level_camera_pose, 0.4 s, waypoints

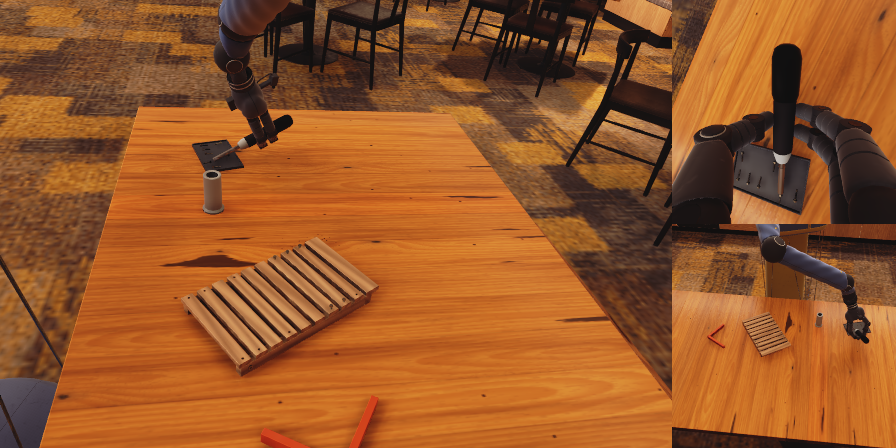R -130 637 1255, 20 88 43, 52 27 -81, 23, tips 0 -23 176, 15 22 178, -15 23 177. Base. Camera 708, 6 58 81, 100 -10 0
R468659564520588543552527419023t500500500i500500500m500500500 B500500500

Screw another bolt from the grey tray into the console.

R466659563520588543552527419008t500522491i500481493m500483494
